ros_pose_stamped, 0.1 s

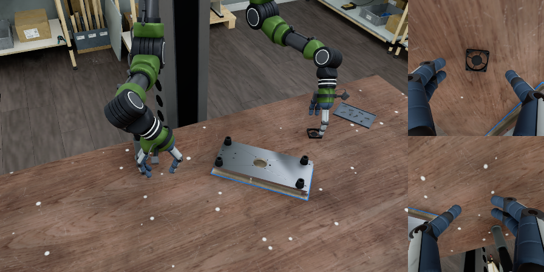R 498 -462 912, 0 0 -100, -50 -87 0, 48, tips 0 -33 146, 12 32 146, -12 32 146. L 550 171 822, 0 0 -100, 81 -58 0, 98, tips 0 58 146, 12 -56 147, -12 -57 147. Base. Camera 1125 -775 1683, -59 44 -68, 58 81 2
right_pose: {position: {x: 0.4980, y: -0.4624, z: 0.9121}, orientation: {x: 0.966, y: -0.257, z: -0.001, w: 0.000}}
right_gripper: {position: 0.0482}
right_thumb: {thumb_x: 0.0000, thumb_y: -0.0331, thumb_z: 0.1456}
right_index: {index_x: 0.0115, index_y: 0.0320, index_z: 0.1462}
right_middle: {middle_x: -0.0115, middle_y: 0.0323, middle_z: 0.1464}
left_pose: {position: {x: 0.5496, y: 0.1710, z: 0.8217}, orientation: {x: -0.889, y: -0.458, z: -0.001, w: 0.002}}
left_gripper: {position: 0.0982}
left_thumb: {thumb_x: 0.0000, thumb_y: 0.0584, thumb_z: 0.1459}
left_index: {index_x: 0.0115, index_y: -0.0564, index_z: 0.1468}
left_middle: {middle_x: -0.0115, middle_y: -0.0575, middle_z: 0.1471}
base: {forward: 0.0000, left: 0.0000, turn_left: 0.000}

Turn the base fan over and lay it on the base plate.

right_pose: {position: {x: 0.4979, y: -0.4624, z: 0.9122}, orientation: {x: 0.966, y: -0.257, z: -0.001, w: 0.000}}
right_gripper: {position: 0.0478}
right_thumb: {thumb_x: 0.0000, thumb_y: -0.0332, thumb_z: 0.1455}
right_index: {index_x: 0.0115, index_y: 0.0315, index_z: 0.1462}
right_middle: {middle_x: -0.0115, middle_y: 0.0320, middle_z: 0.1464}
left_pose: {position: {x: 0.5492, y: 0.1713, z: 0.8091}, orientation: {x: -0.889, y: -0.458, z: -0.001, w: 0.002}}
left_gripper: {position: 0.0790}
left_thumb: {thumb_x: 0.0000, thumb_y: 0.0474, thumb_z: 0.1453}
left_index: {index_x: 0.0115, index_y: -0.0454, index_z: 0.1458}
left_middle: {middle_x: -0.0115, middle_y: -0.0474, middle_z: 0.1466}
